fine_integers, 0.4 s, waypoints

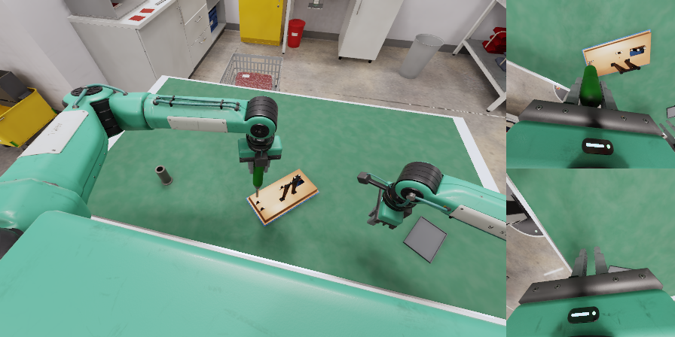R 440 -278 174, 0 0 -100, 98 -22 0, 15. L 483 85 253, 3 2 -100, 34 -94 -1, 33. Base. Camera 126 14 774, 56 14 -82, 23 -97 0
44014,-27826,17373,24495,19658,68,1500,48254,8476,25347,-30796,-5357,-588,3319,0,0,0

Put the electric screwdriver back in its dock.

44020,-27708,17378,24490,19655,58,1500,49305,23987,28251,-31130,-3443,-680,2350,-1,-2,-1
